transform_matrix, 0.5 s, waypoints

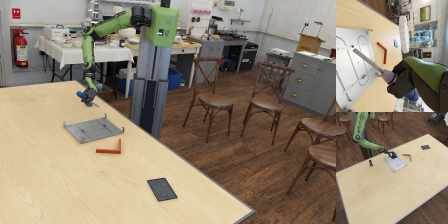R 386 -463 939, 48 -50 -72, 71 70 -1, 5, tips 15 38 123, 24 58 124, 5 57 123, -10 43 56. Base. Camera 2054 -379 1657, -89 23 -40, 18 97 15
matrix: -0.506 0.714 0.485 0.386 0.509 0.700 -0.500 -0.463 -0.696 -0.006 -0.718 0.939; gripper: 0.005; thumb: 0.015 0.038 0.123; index: 0.024 0.058 0.124; middle: 0.005 0.057 0.123; ring: -0.010 0.043 0.056
base: 0.000 0.000 0.000

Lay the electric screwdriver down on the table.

matrix: -0.224 0.967 0.118 0.331 0.844 0.253 -0.473 -0.522 -0.488 -0.006 -0.873 0.902; gripper: 0.000; thumb: 0.015 0.059 0.114; index: 0.022 0.047 0.120; middle: 0.005 0.047 0.118; ring: -0.010 0.042 0.056
base: 0.000 0.000 -0.001
